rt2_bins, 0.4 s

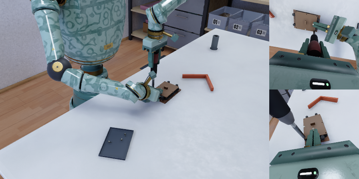R 470 8 800, -1 90 -44, 100 1 0, 2. L 432 8 933, 0 -1 -100, 1 -100 1, 34. Base. Camera 1022 -779 1446, -55 62 -55, 75 67 0

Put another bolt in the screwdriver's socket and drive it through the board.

0 128 128 128 128 128 128 255 128 127 127 128 128 128 198 128 128 128
